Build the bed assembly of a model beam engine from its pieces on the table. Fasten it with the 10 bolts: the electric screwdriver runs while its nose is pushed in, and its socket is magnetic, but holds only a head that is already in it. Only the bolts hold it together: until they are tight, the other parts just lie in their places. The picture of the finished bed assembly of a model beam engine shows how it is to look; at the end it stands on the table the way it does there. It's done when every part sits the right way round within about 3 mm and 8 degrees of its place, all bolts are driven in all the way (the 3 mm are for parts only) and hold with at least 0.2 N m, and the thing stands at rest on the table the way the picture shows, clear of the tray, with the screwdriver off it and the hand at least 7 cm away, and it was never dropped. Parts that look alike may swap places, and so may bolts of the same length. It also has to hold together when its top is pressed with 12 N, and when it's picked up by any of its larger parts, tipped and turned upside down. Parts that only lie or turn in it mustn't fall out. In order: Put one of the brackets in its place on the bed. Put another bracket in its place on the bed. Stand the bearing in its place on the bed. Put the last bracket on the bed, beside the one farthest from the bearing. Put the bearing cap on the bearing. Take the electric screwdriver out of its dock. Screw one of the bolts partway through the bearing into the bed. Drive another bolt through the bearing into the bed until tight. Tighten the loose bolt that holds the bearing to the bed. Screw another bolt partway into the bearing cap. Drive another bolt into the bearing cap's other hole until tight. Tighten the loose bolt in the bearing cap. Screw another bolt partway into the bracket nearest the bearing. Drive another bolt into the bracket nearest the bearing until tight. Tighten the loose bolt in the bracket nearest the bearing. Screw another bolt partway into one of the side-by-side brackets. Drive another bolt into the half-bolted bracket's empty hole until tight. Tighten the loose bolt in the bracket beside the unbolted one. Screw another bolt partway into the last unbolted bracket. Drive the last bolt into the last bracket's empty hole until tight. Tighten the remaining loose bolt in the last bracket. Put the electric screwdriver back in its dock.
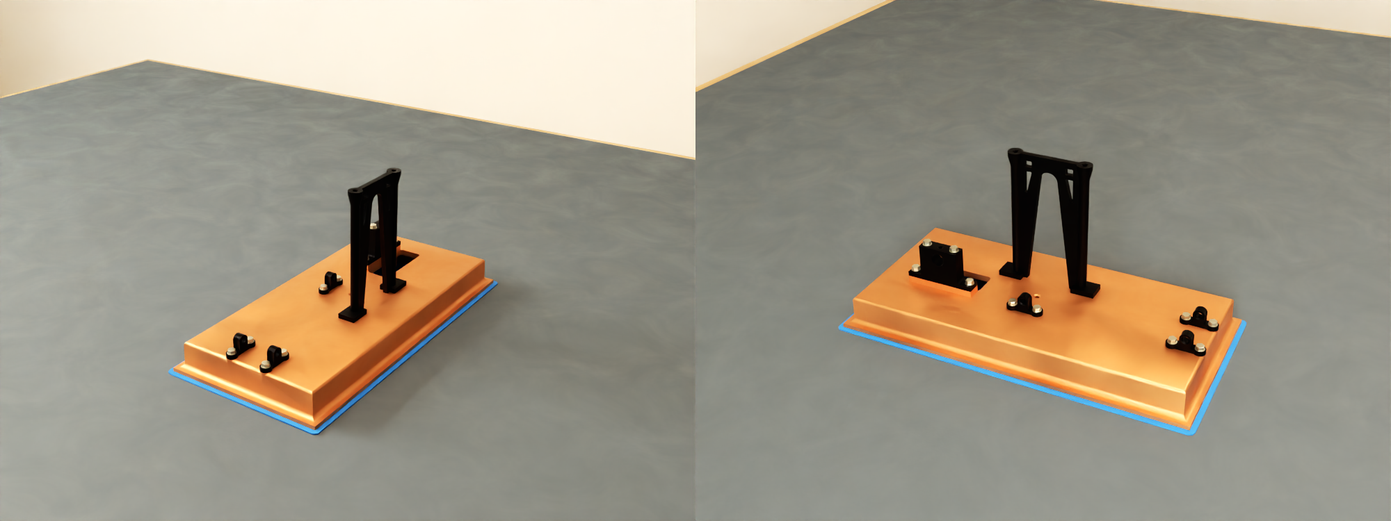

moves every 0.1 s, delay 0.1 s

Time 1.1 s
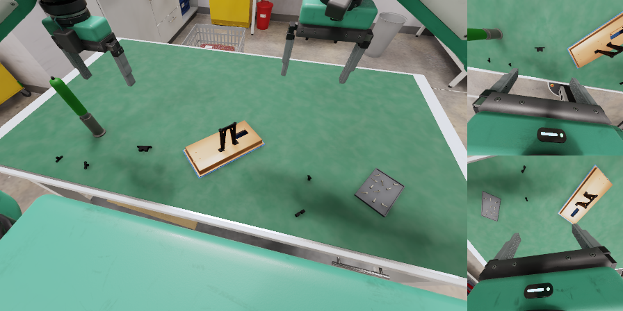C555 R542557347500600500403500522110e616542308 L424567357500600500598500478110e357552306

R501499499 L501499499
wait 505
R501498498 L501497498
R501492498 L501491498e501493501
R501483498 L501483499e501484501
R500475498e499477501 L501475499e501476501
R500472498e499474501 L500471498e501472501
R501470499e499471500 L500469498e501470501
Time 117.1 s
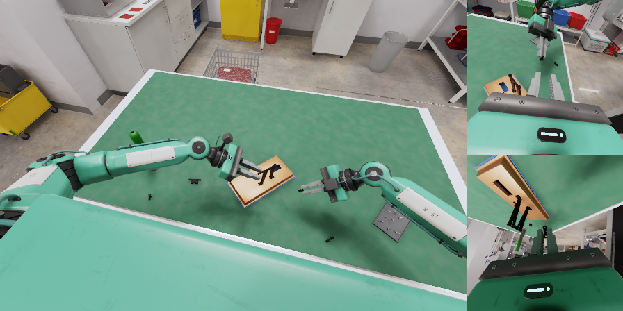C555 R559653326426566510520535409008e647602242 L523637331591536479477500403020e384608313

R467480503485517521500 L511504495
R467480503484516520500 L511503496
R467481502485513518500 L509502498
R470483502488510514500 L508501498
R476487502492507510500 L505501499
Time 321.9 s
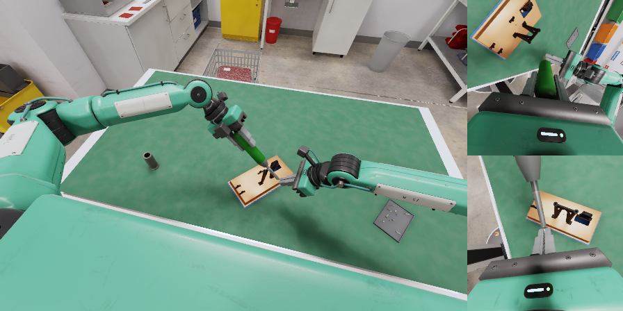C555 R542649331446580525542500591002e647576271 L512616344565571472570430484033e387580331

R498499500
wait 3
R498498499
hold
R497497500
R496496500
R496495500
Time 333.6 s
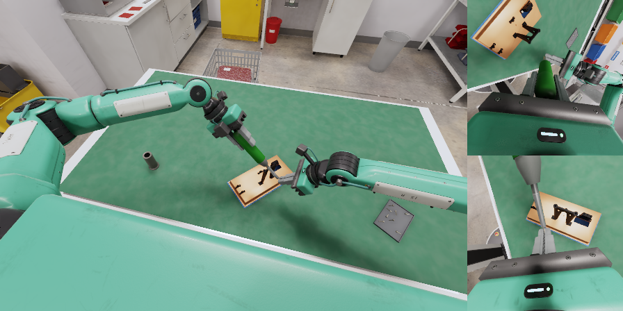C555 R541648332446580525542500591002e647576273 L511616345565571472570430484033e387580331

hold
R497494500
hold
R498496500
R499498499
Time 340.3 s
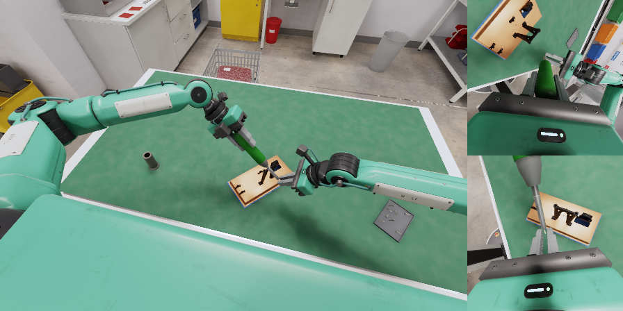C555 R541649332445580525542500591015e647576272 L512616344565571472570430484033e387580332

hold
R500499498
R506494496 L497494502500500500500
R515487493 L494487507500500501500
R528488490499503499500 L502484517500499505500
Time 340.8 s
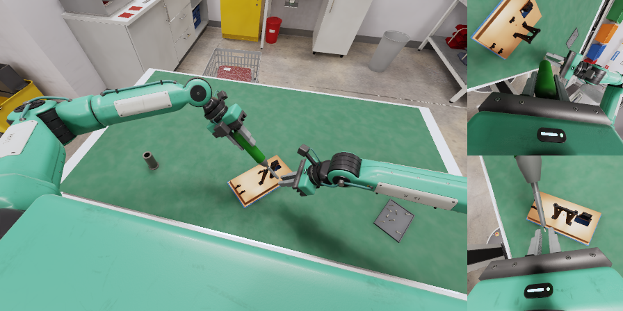C555 R543646330445580525542500591015e649574270 L511614346564571472570431484033e387579332

R540495488497507498500 L516487525500497510500
R548503489496510497500e517488467 L529492528501496515500
R553509492495512497503 L535496527502494518500e557478531
R553512494494514496500 L537500523503493519500
R552512495493516495495 L538501519504491520500
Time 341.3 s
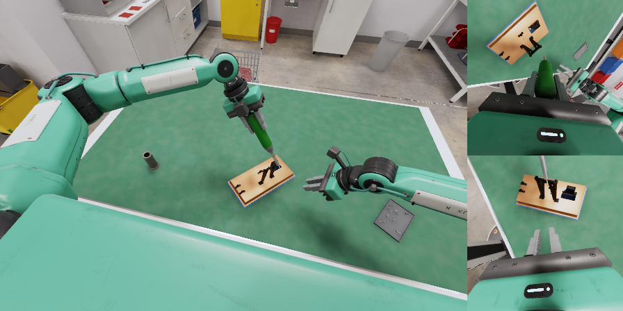C555 R567648327454584528558504581018e657568253 L524612360544587478588453490033e410570345

R552513493492517495500 L538505516506490521500
R552513492492518495500 L539508516508489521500
R554514491491518494500 L538513515509489521500
R552513493491519494500 L535517514509489519500e570486501
R553512494490520495500e503494489 L529522511508490514500
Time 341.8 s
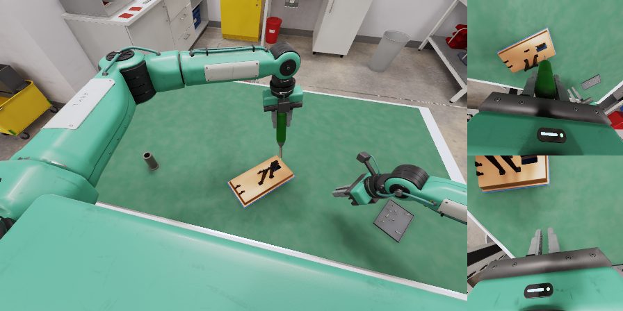C555 R595655324472592527581508557013e660565240 L543618369510599495599490504033e446559352

R551512494490520495497 L521526507507492510500
R551513493490519494500 L511524503505495506500
R551516491490519494500 L502521500
R553514491490519495500 L498512499
R552511490491518495500e500498499
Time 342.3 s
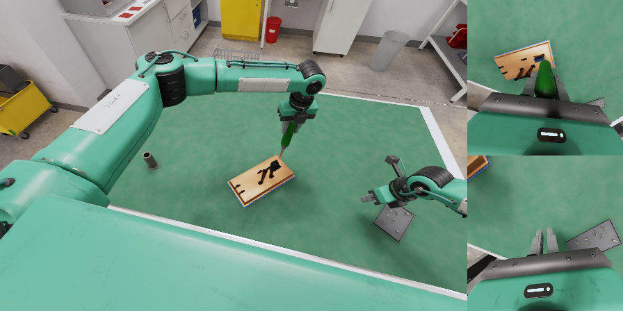C555 R623663320488598517597508524009e661563236 L549629371500600502599500512033e458562350

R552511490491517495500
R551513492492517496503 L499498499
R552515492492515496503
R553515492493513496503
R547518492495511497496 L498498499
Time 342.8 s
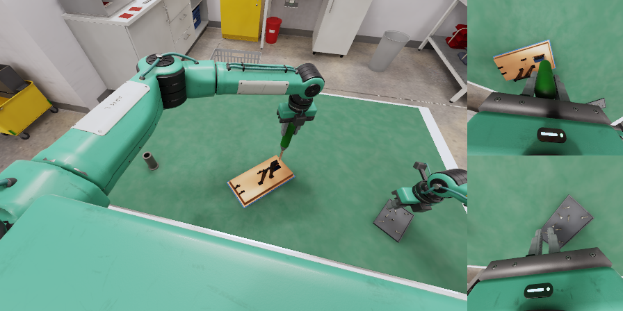C555 R651671316497600504600503495012e660565236 L549630371500600502599499512033e458563350

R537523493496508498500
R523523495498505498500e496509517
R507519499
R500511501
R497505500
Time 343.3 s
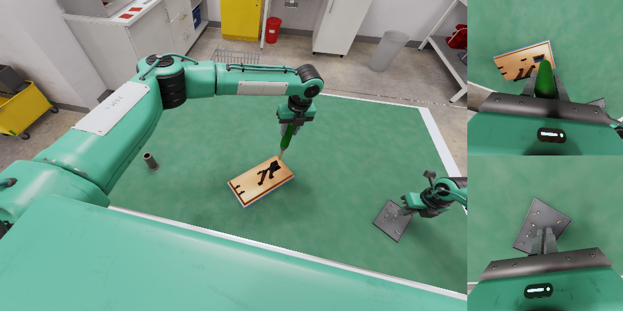C555 R661683315499600500599501487007e659569241 L549631371500600502599499512033e458563350

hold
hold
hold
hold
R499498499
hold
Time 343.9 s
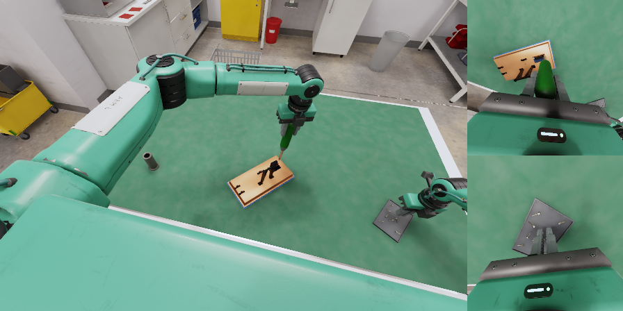C555 R661683315500600501599500487007e659569241 L549631371500600502599499512033e458563350

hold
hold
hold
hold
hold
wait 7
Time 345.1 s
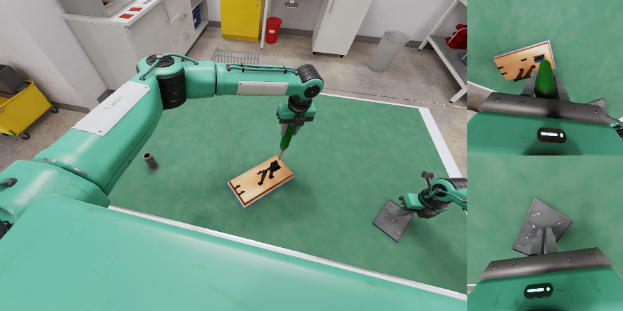C555 R661683315500600501599500487007e659569241 L549631371500600502599499512033e458563350

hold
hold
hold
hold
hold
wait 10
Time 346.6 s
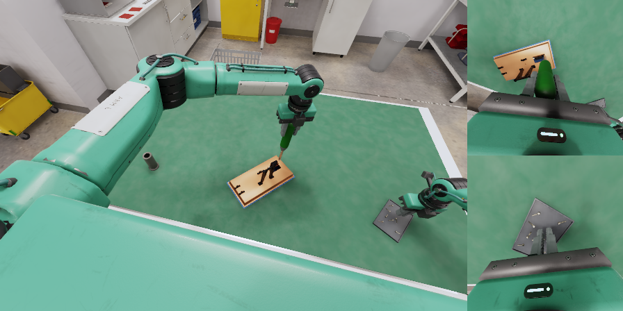C555 R661683315500600501599500487007e659569241 L549631371500600502599499512033e458563350

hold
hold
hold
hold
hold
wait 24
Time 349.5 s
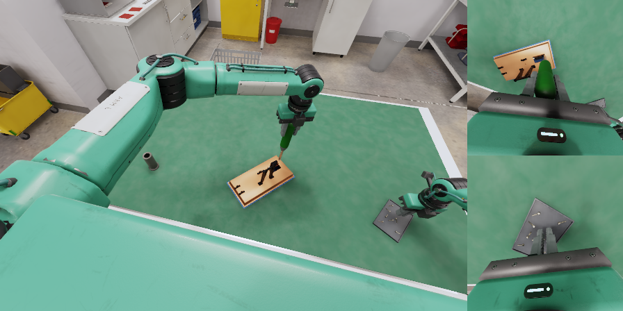C555 R661683315500600501599500487007e659569241 L549631371500600502599499512033e458563350

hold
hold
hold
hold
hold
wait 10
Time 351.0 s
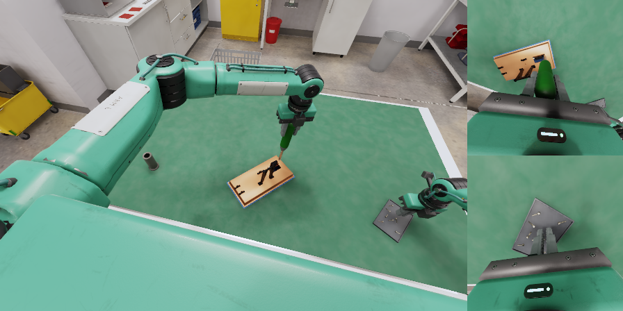C555 R661683315500600501599500487007e659569241 L549631371500600502599499512033e458563350

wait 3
R499498499500498500500
R497498499500491500500
R495498499500483500500
R493499499500475500500
R493498499500470500500
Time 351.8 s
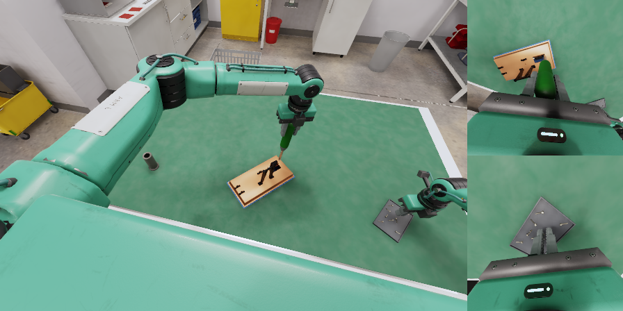C555 R660683315500600500600500509007e659569241 L549631371500600502599499512033e458563350

R493498499500467500500
R494498499500467500500
R495499500500466500500
R495499500500466500500
R495499499500467500500
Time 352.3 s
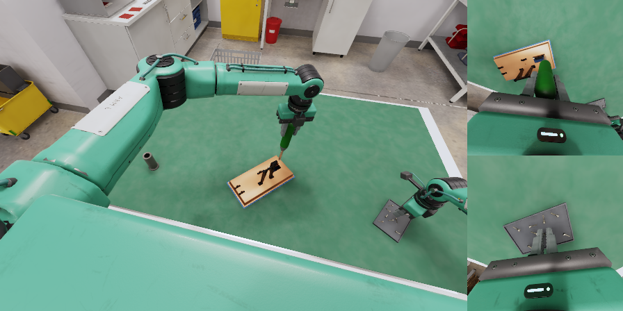C555 R658683315499600500577500564007e659570241 L549631371500600502599499512033e458563350

R494498499500467501500e500499505
R494498500500467501500
R495498500501467500500
R495498499501466500500
R496498499500466499500
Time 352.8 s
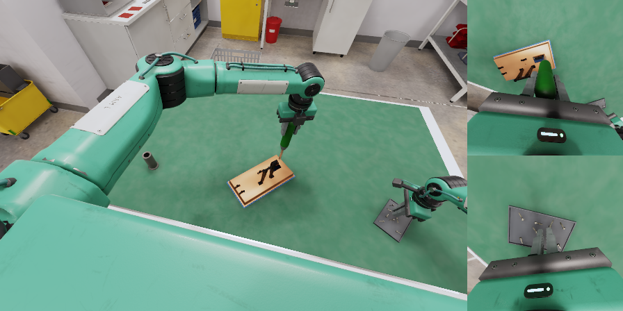C555 R655682315499600500528500596007e659568242 L549630371500600502599499512033e458562350

R496498500500467499500
R495498500500467500500
R494498499500467500500
R494498499501468500500e499498505
R494498499501470499500
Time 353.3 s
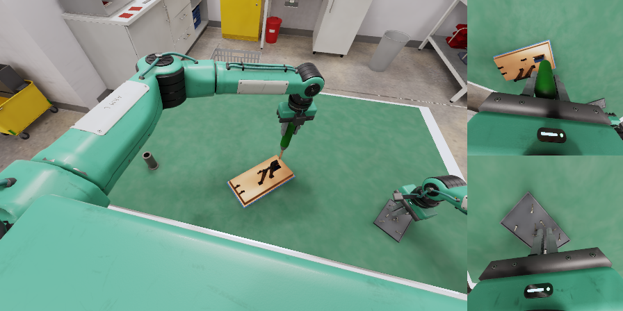C555 R653682315499600500469500595007e659568242 L549630371500600502599499512033e458563350

R495498499500474499500
R495498499500481500500
R496498500500488500500
R498498500500494500500
hold
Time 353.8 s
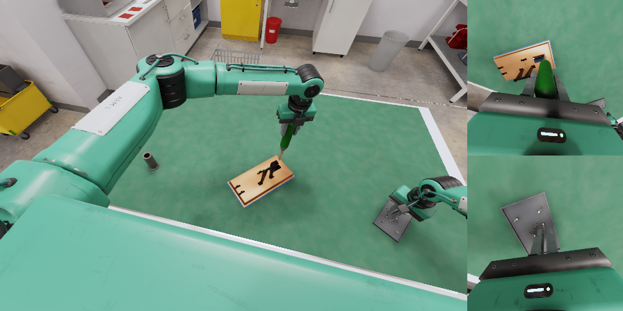C555 R652682315500600500441500581007e659568243 L549630371500600502599499512033e458563350

hold
hold
hold
hold
hold
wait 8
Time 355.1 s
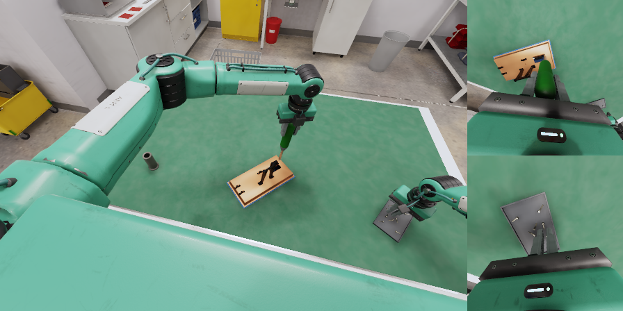C555 R652682316500600500441500581007e659568243 L549630371500600502599499512033e458563350

hold
hold
hold
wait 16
R499500499
R499502498
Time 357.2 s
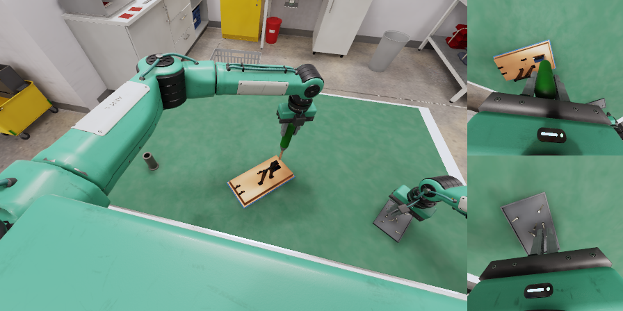C555 R652682316500600500441500581007e659568243 L549630371500600502599499512033e458563350

R499504498
R500504499
R500504499
R500504499
R499504499
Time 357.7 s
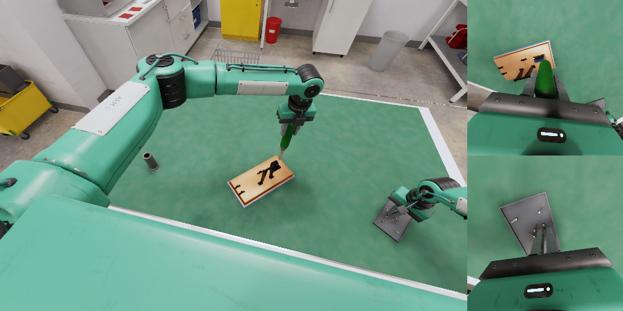C555 R652684315500600500441500581007e658569243 L549630371500600502599499512033e458563350

R499503499
R500502499
R500502499501501499500
R500501499
R499500498500500500500
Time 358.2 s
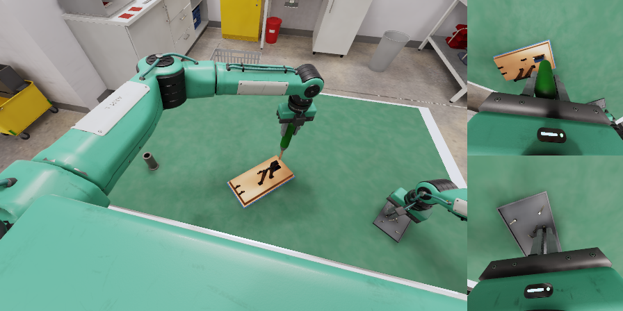C555 R652687315500600501442500581007e658570244 L549630371500600502599499512033e458563350

R499500499
hold
hold
R498499499
R498500499
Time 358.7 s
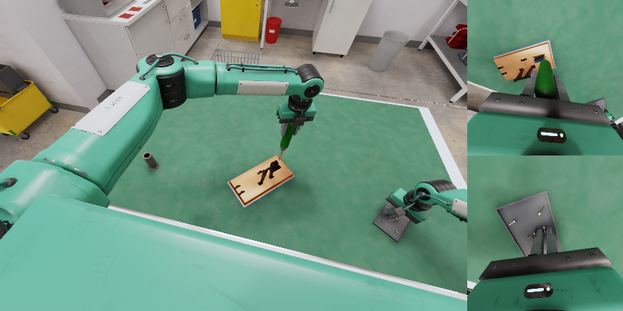C555 R652687315500600500441500581007e658571244 L549630371500600502599499512033e458563350

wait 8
R499498499
hold
R499498499500500500493
hold
hold
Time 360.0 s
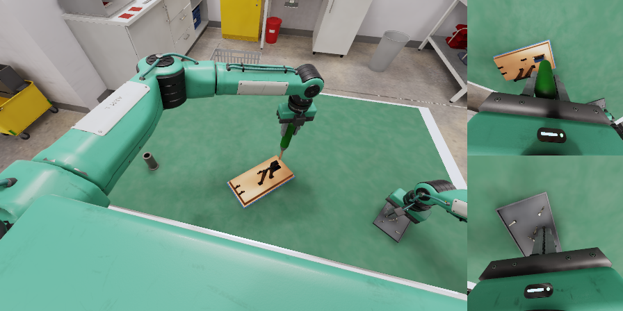C555 R652688315500600500441500581002e658571244 L549630371500600502599499512033e458563350

hold
R499499499
hold
hold
hold
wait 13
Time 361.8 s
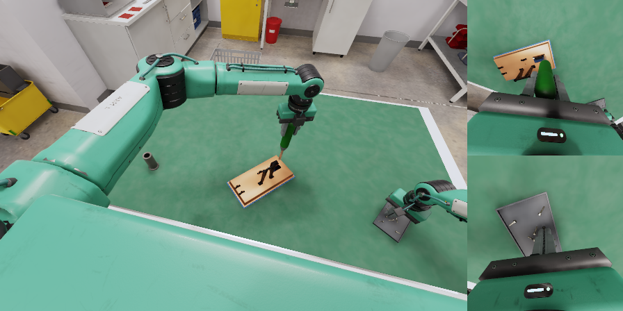C555 R652688315500600500441500581002e658571244 L549630371500600502599499512033e458563350

hold
hold
hold
hold
hold
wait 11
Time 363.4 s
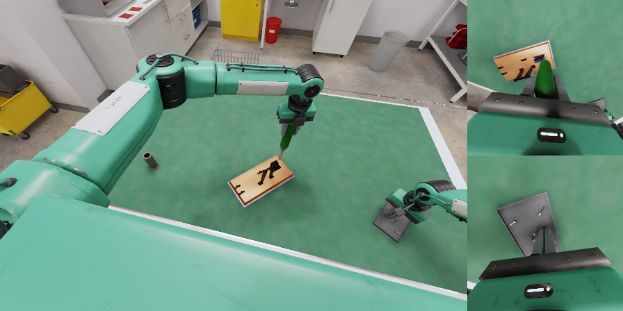C555 R652688315500600500441500581002e658571244 L549630371500600502599499512033e458563350

hold
hold
hold
hold
hold
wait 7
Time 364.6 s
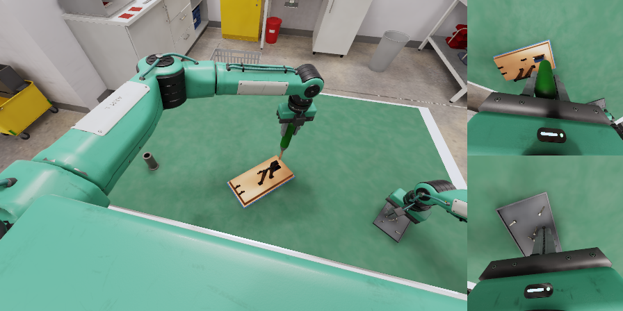C555 R652688315500600500441500581002e658571244 L549630371500600502599499512033e458563350

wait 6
L498498499
L498499498
L498501498
L498502498
L498502498
L497501498
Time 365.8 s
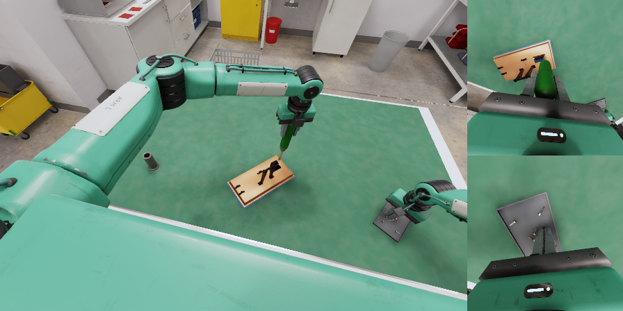C555 R652688315500600500441500581002e658571244 L549632370500600502599499512033e458564350

L497501499
L498501499
L499501499
L499501498
hold
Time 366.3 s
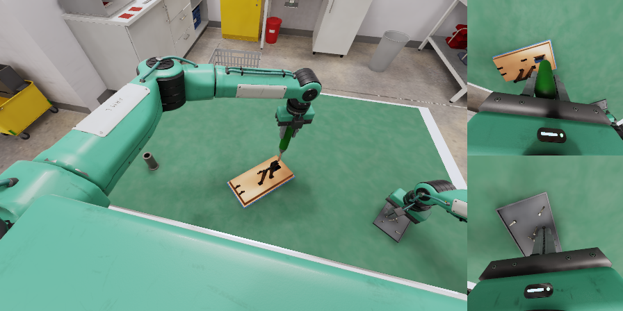C555 R652688315500600500441500581002e658571244 L549633370500600502599499512033e458565350

L498499499
hold
L498499499
L499499499
L499499499
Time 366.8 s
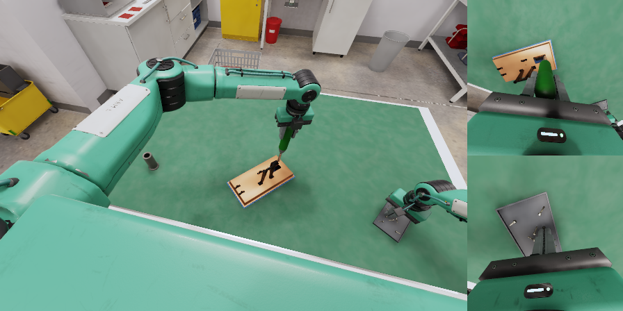C555 R652688315500600500441500581002e658571244 L548634370500600502599499512033e458565350

L500499499
L499499499
L499499499
L498499500500500500500
L499499500
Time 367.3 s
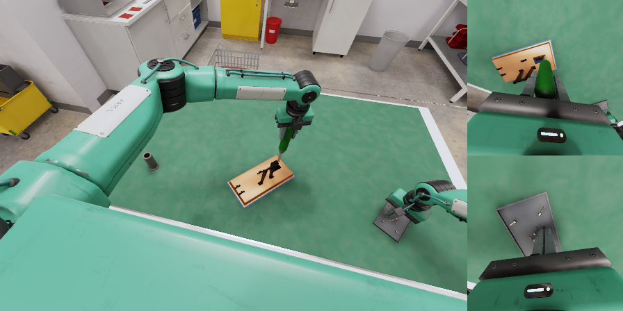C555 R652688315500600500441500581002e658571244 L549635370500600502599499512033e458565349

L499499499
L499499499
L498499499
L498500499
hold
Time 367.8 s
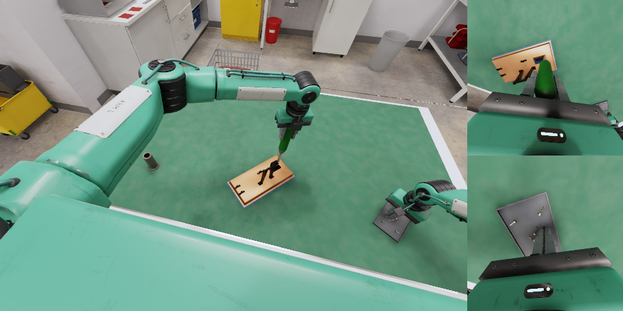C555 R652688315500600500441500581002e658571245 L549636370500600502599500512033e458566349

L499499499
L499499499
hold
hold
L498498499
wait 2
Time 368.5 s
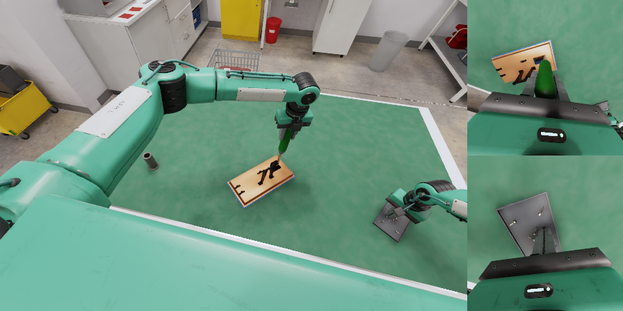C555 R652688315500600500441500581002e658571245 L548636371500600502599500512033e458566349

hold
hold
hold
hold
hold
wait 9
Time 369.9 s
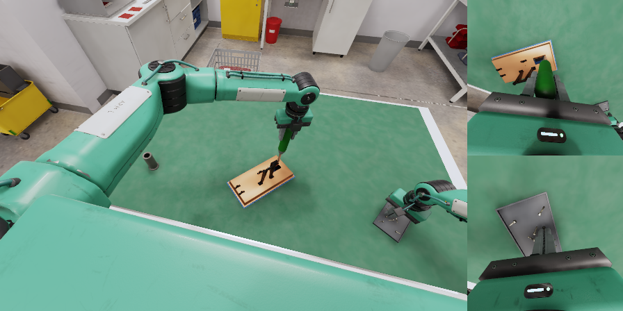C555 R652688315500600500441500581002e658571244 L548636370500600502599500512033e458566349

hold
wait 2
L499499499
L499501499
L499502499
L498503499
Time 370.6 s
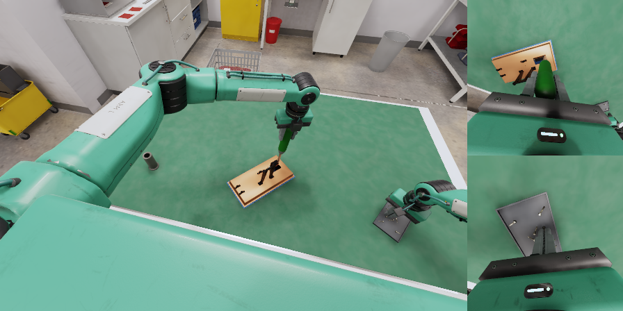C555 R652688315500600500441500581002e658571245 L549636371500600502599500512033e458566349

hold
L499502499
hold
hold
hold
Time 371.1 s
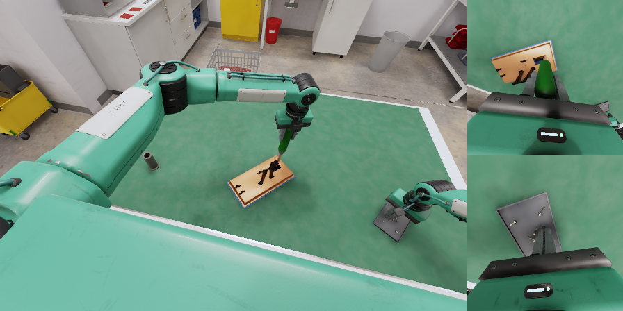C555 R652688315500600500441500581002e658571245 L549637371500600502599500512033e459567349

hold
hold
hold
hold
hold
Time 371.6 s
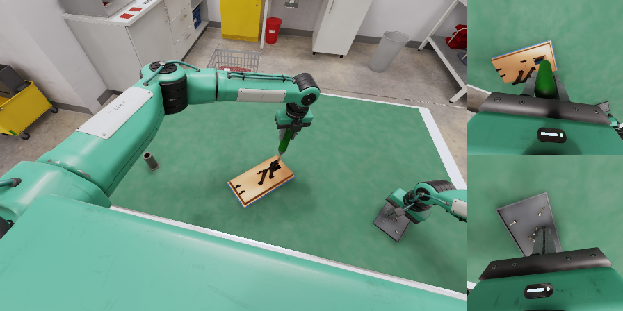C555 R652688315500600500441500581002e658571245 L549637371500600502599500512033e459567349

L498502499
hold
hold
L498502499
hold
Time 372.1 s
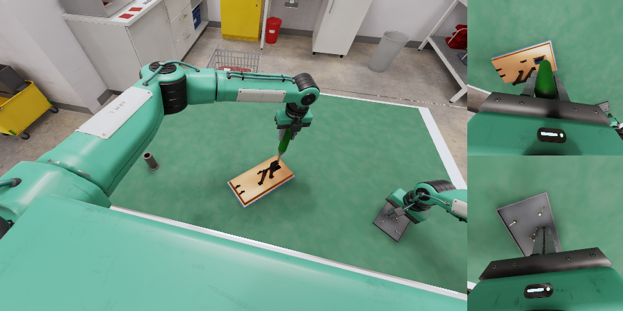C555 R652688315500600500441500581002e658571245 L549637371500600502599500512033e458567349

L499503499
hold
hold
L498502500
hold
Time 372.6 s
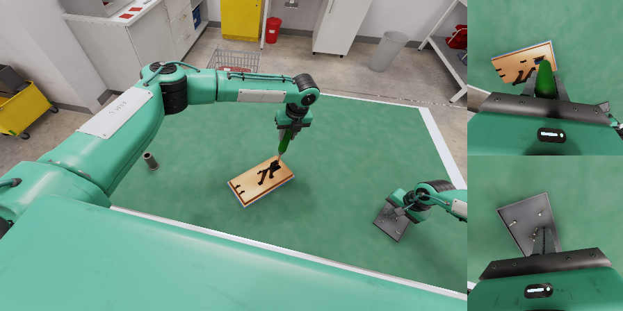C555 R652688315500600500441500581002e658571245 L549637371500600502599500512033e459567349

hold
hold
hold
hold
hold
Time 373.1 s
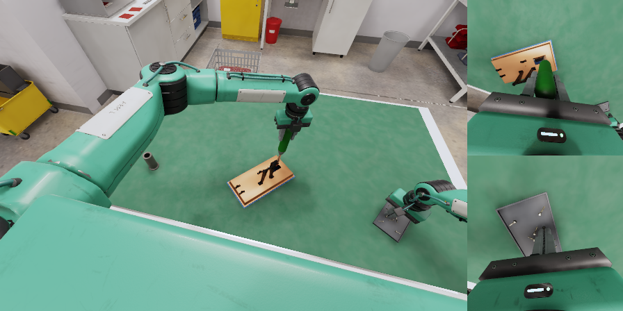C555 R652688315500600500441500581002e658571245 L549637371500600502599500512033e458567349

L498502499
hold
L498503499
hold
hold
